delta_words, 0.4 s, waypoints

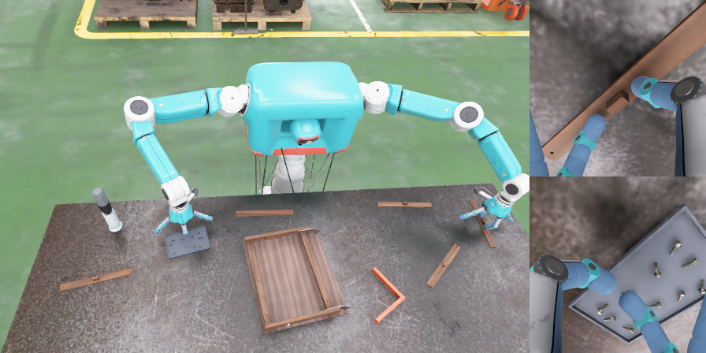R -242 1069 671, 0 100 -1, 31 0 -95, 9, tips 0 -11 111, 97 0 108, 0 11 111, -96 0 108. L 903 1085 742, 0 100 0, 3 0 100, 34, tips 0 24 123, 96 0 109, 0 -24 123, -96 0 109. Base. Camera 1105, 3 76 65, 100 -4 0

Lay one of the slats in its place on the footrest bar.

R right 0 tipaway 0 open 1t500499500i499500501m500500500r500500500 L down 1 close 8t500495500i501500499m500505500r499500499
